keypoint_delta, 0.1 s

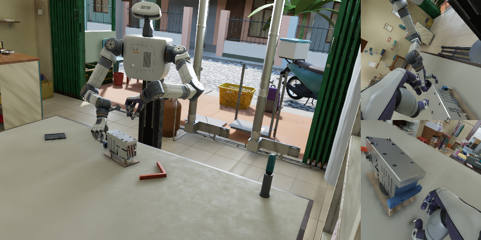R -356 737 1594, 26 96 -7, -26 0 -97, 13, tips 18 28 106, 18 67 108, 6 44 74, -10 40 66, -21 39 59. L -207 544 1528, -35 94 -6, 62 18 -77, 16, tips 15 -31 124, 24 -62 126, 6 -63 125, -10 -40 66, -21 -39 59. Base. Camera 778, 3 34 94, 100 -9 0

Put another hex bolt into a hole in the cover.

R500503500501500504499500496t500500500m500500500r500500500l500500500 L500500500502501497497499504t500500500i500500500m500500500r500500500l501500500 B500500500
